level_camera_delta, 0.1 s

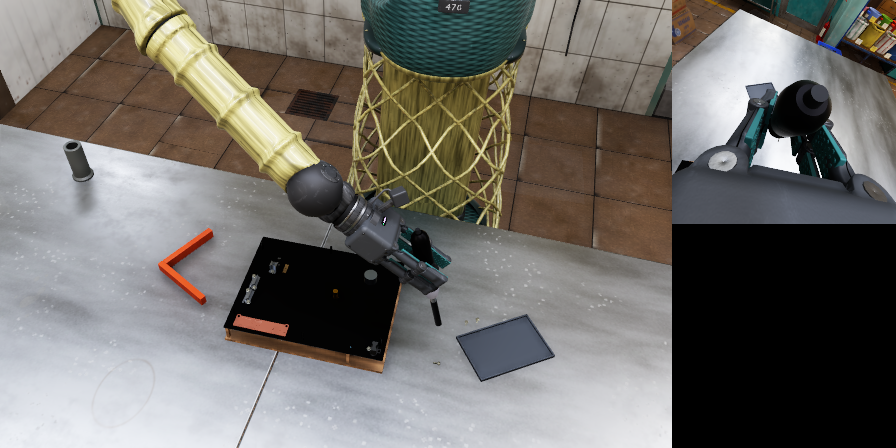R 149 800 651, 79 56 -25, -26 -6 -96, 29. Base. Camera 1762, 0 73 69, 100 0 0

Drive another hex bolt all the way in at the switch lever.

R515504504507518500471 B500500500
